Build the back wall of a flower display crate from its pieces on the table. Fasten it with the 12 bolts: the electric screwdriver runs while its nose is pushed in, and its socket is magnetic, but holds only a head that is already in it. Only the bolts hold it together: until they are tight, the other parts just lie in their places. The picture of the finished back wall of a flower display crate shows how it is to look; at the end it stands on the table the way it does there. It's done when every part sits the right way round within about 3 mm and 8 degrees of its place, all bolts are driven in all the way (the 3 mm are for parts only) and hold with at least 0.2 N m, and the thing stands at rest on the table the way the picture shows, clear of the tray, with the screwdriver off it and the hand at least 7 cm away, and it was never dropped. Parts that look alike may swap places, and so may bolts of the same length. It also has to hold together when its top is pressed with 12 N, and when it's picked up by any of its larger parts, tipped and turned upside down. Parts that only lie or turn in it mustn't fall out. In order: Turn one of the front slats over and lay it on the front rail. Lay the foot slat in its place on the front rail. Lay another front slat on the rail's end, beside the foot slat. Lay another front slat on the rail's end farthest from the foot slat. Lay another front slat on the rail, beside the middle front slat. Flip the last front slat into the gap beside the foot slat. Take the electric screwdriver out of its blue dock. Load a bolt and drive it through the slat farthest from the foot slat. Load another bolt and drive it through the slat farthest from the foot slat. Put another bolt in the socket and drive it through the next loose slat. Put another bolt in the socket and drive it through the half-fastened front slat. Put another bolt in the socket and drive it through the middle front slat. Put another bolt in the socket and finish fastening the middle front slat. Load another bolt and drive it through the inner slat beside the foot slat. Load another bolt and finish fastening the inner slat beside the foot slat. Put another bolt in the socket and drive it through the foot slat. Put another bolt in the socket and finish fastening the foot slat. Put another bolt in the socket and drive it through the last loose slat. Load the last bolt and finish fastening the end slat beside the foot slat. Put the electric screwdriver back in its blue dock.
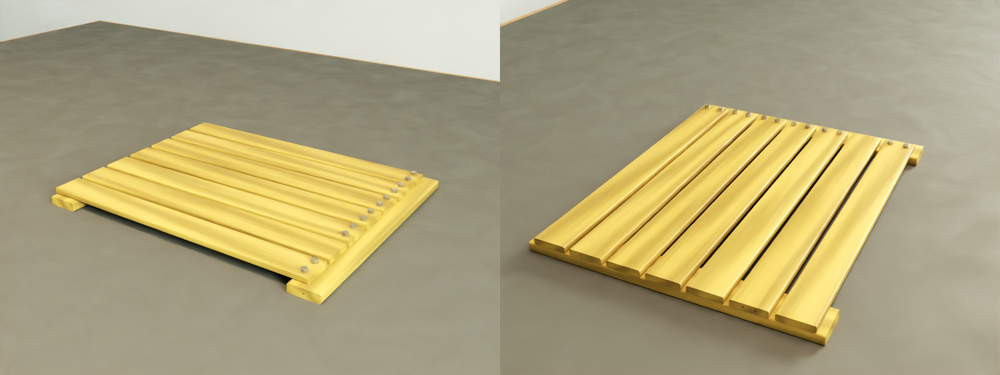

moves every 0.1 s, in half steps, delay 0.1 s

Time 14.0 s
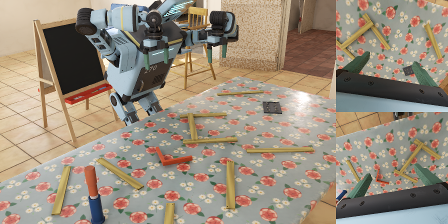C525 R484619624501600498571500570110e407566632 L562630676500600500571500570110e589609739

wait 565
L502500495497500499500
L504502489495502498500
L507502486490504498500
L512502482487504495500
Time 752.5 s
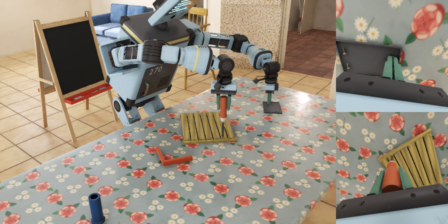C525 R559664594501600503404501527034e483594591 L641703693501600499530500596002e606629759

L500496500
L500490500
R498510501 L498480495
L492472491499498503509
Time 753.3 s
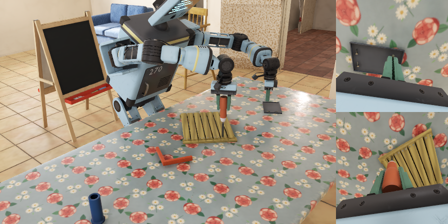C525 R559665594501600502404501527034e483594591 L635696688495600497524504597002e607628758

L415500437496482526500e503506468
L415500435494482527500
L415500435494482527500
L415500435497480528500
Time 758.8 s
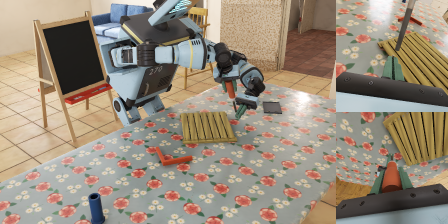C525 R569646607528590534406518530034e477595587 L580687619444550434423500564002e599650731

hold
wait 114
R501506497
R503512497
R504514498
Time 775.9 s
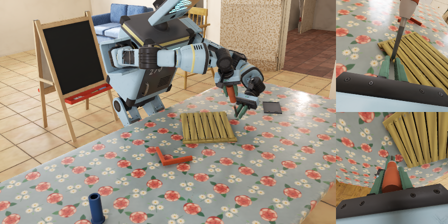C525 R570652608527590534406518529034e478598587 L580687619444549434424500565013e599650730

R499494498 L506496508
R498492496 L514490516504498500500
R498490495 L525480528512492503500
R494490492496500502500 L536474537523486507500
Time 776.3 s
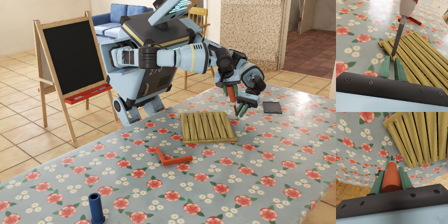C525 R570651607528590534406518529034e478598587 L583685622445551434422496563013e601647734

R489494485491500508500 L546472545539476514500
R486502478482500514500 L553474551552464519497e527430525
R482510469475500522500 L558480553561454519509
R479516463470500526500 L559486555565448517497
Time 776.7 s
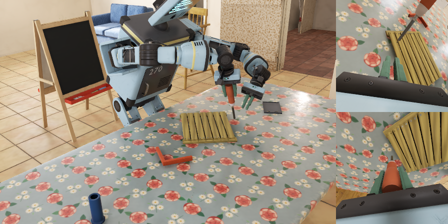C525 R567652602517596522405511528034e481594590 L594679633454568443412468534011e606634739

R481522467469500524500e531478530 L559494555564444516500
R483524472474500520500 L560502557562440512497
R489524481484500514500 L562510556559434509500
R495520489492500506500 L561514554554432504500
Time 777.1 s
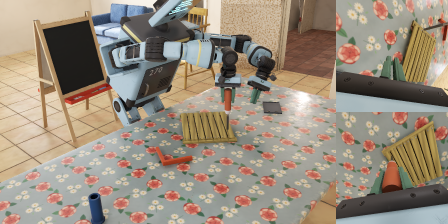C525 R564657596503600504404501526034e486592595 L607679644468586461413457475007e608623741

R496518495495500504500 L562526556551430502500e499466494
R499510498 L562532556549426498500
L561540554545426493500
R498506501 L556550554541428489500
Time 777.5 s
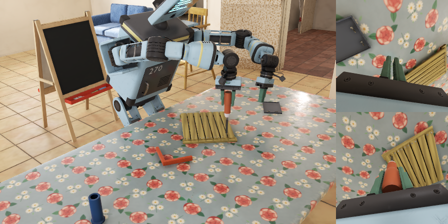C525 R563661595500600502404500526034e487592595 L621686656485597482442477422007e608618739

L552548549534434487500
L542550541526446489500
L527550527517464490500
L515542515510480493500
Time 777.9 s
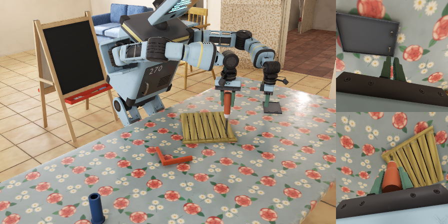C525 R563660595501600502404500526034e487592595 L630697665497600499477498403007e608620736

L507528506
L500516500
hold
hold
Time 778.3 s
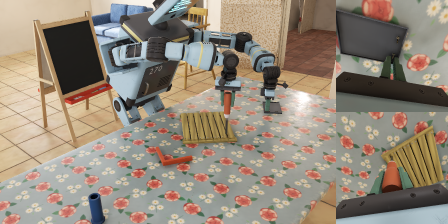C525 R563660595501600502404500526034e487592595 L631702665499600501480500402007e607622735

hold
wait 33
R499498498 L501500502500504500500
R499500494 L503502501500508500500
R499500494 L501504502500508500500
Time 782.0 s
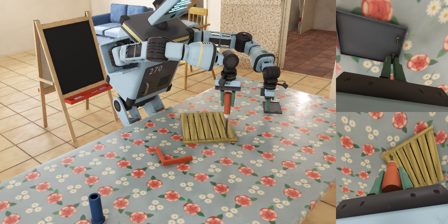C525 R563660595501600502404500526034e487592595 L631701665499600500479500402007e607622735

R498500496 L500504500
R499502498 L500504500
L500504500
R500504500 L501504502
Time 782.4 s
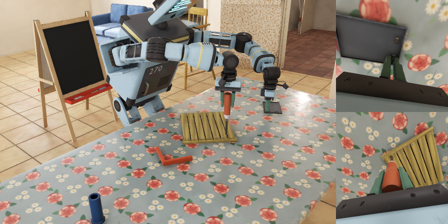C525 R563661594501600502404500526034e487593595 L632702666499600500476500403007e607622735

R501504502 L501504502
R498506501 L501504502
R500508500
R500504500 L499502503
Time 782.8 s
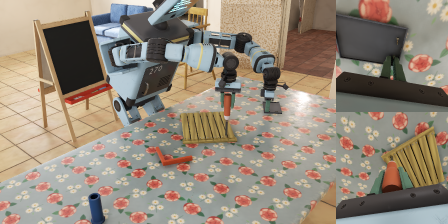C525 R563663594501600502404500526034e487594595 L632703666499600500476500403007e607623735

R500502500
R500502500
R500500500 L499500498
hold
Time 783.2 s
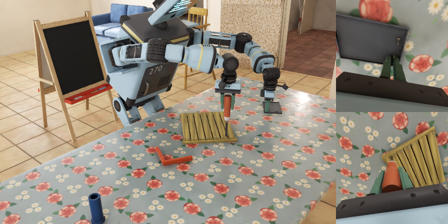C525 R563663594501600502404500526034e487594595 L632703666499600500476500403007e607623735

hold
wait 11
L500500500500500500497
R500504500
R500508500 L500500500500500500505
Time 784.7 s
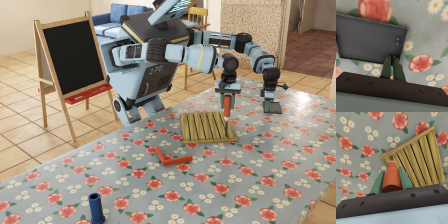C525 R563663594501600502404500526034e487594595 L632703666499600500476500403002e607623735

R500510500
R500512500
R500512500
L500500500500500500497
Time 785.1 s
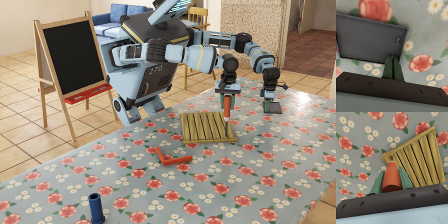C525 R563664594501600502404500527034e487594594 L632703666499600500476500403002e607623735

R500510500
hold
L502500499500500500509
hold
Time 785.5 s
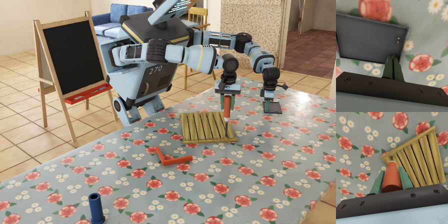C525 R563664594501600502404500527034e487595594 L631703666499600500476500403002e607623735

R500510500
hold
hold
hold
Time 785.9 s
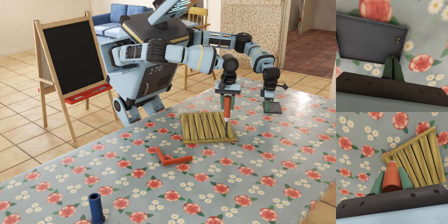C525 R563664594501600502404500527034e487595594 L632703666499600500476500403002e607623735

R500510500 L500496500
L499488498
L497478497500502500500
R500510500 L492472492498508501500
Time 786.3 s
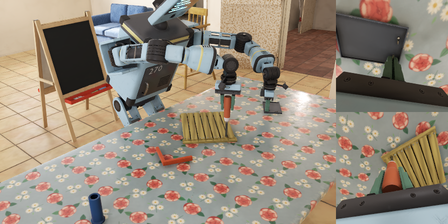C525 R563664594501600502404500527034e487595594 L631701666499600500476500403002e607622735

L477472482496520502500
L459478472493534505500e503486497
R500510500 L439488461489550505500
L423494453487562506500
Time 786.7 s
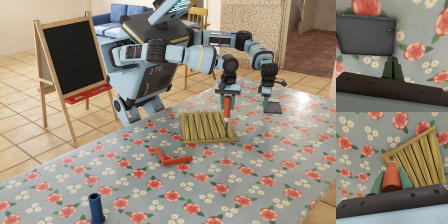C525 R563665594501600502404500526034e487595594 L626696662497600498462497408002e608619735

L416496448485568505500
L415502446482568504500
R500510500 L415502446481568502500
R500510500 L412500445480568500500e493506470
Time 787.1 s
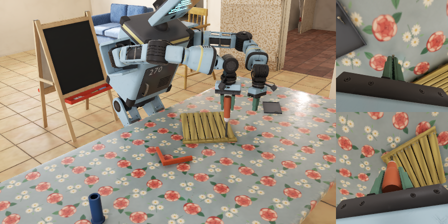C525 R563665594501600502404500526034e487595594 L608696652491599489423486438002e607621732

L412498445479568498500
L413498446478568499500
L413500446477566497500
R500510500 L415498446476566495500
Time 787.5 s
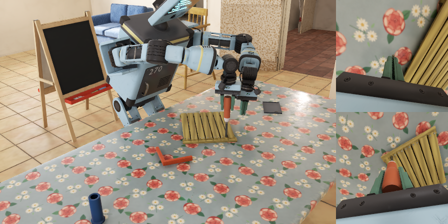C525 R563665594501600502404500526034e487595594 L589695640484597481403481487002e606623725

L413498446475566493500
L415498446473564492500e486510458
L424500451474558492500
L434502459477550493500
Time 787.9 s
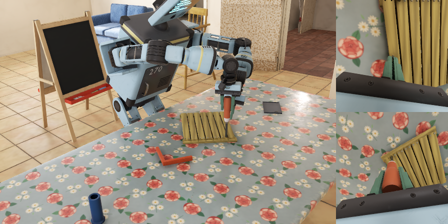C525 R563665594501600502404500526034e487595594 L568695628476593471410490544002e602626714

L453508468482536495500
R500510500 L472516482489522496500
L488518492495510498500
R500510500 L497518497
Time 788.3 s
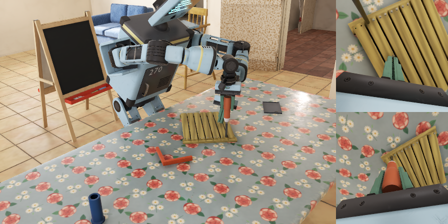C525 R563665594501600502404500526034e487595594 L558697622473590467423500564002e600630710

L499516498
L500512500
L502506499
hold
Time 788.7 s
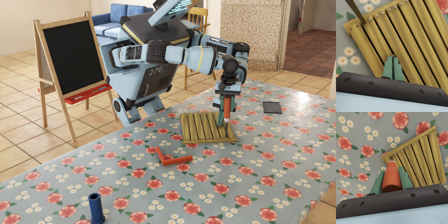C525 R563665594501600502404500526034e487595594 L558699622472590467424500565002e599631710

hold
R500510500
hold
hold
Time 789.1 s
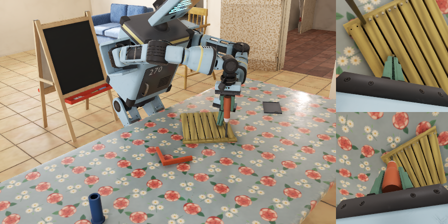C525 R563665594501600502404500527034e487596594 L558699622472590467424500565002e599631710

hold
hold
hold
hold
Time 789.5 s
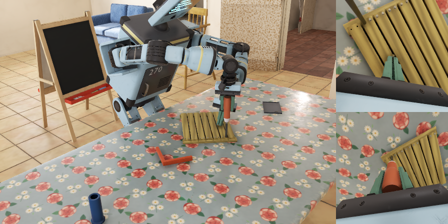C525 R563665594501600502404500526034e487596594 L558699622472590467424500565002e599631710

hold
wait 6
R499498498
R499486498
R499478498
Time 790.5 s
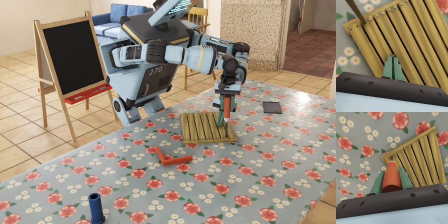C525 R563664594501600502404500526034e487595594 L558699622472590467424500565002e599631710

R500470500
R500472500
R503476501
R503470503503500497500 L503498501
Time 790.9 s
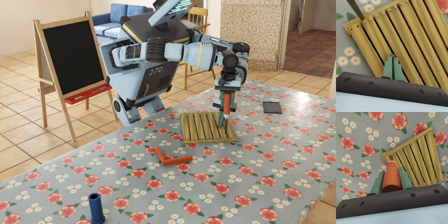C525 R563659594501600502404500527034e486593595 L558699622472590467424500565002e599631710

R504464509508500492500 L504490500498500501500
R508460518516500486500 L514478498490500507500
R513460529522500481500 L526472495483500516500
R516464537527500477500 L545470493473500527500
